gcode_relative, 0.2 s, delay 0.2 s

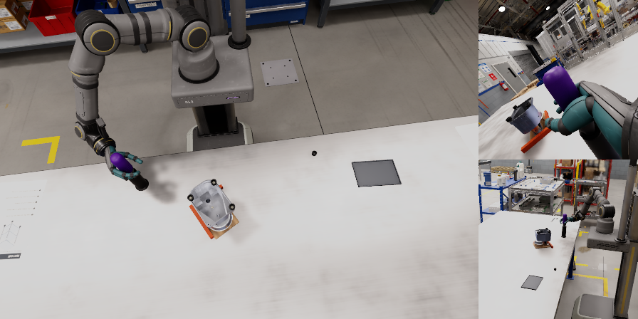R 421 -204 151, 20 96 -21, 98 -21 -1, 25, tips 13 21 104, 18 64 105, 4 53 104. Base. Camera 801 108 870, -46 0 -89, 9 100 -4

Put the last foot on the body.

G91 G1 X0.0 Y0.0 Z0.0 A0.0 B0.0 C0.0 S72.1
M100 (thumb) -0.2 -3.3 -0.2
M100 (index) 0.0 2.6 0.0
M100 (middle) 0.0 5.1 -0.2
